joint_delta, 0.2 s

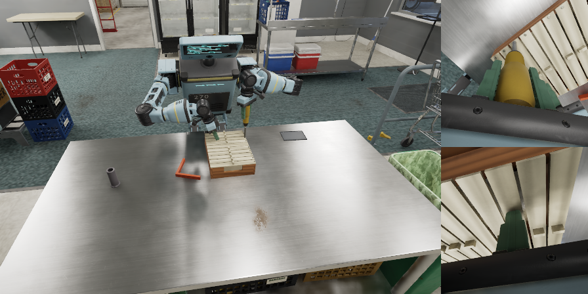R joints 107 25 -79 113 -99 79 -4, 431 6 852, 2 34 -94, -100 1 -2, 0. L joints 124 41 -71 118 -79 107 119, 430 168 985, 1 1 -100, 65 -76 0, 37. Torso joints 344. Base. Camera 1625 -145 1681, -79 11 -60, 14 99 0

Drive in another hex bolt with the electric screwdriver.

R494498494495496497497500 L390471613505448578510490 T503 B500500500
